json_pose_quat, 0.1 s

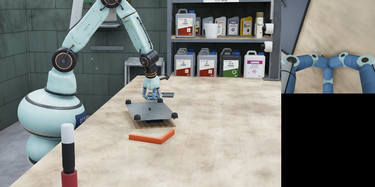R 369 189 766, 2 39 -92, -4 -92 -39, 1, tips 0 -7 132, 8 4 133, -7 4 132. Base. Camera 684 -1849 1244, -18 96 -21, 98 18 -1
{"arm": {"position": [0.369, 0.189, 0.766], "rotation": [0.199, -0.980, 0.023, -0.004], "gripper": 0.001, "thumb": [0.000, -0.007, 0.132], "index": [0.008, 0.004, 0.133], "middle": [-0.007, 0.004, 0.132]}, "base": [0.000, 0.000, 0.000]}

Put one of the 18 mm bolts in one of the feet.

{"arm": {"position": [0.369, 0.189, 0.771], "thumb": [0.000, -0.006, 0.131], "index": [0.004, 0.002, 0.130], "middle": [-0.004, 0.002, 0.129]}}
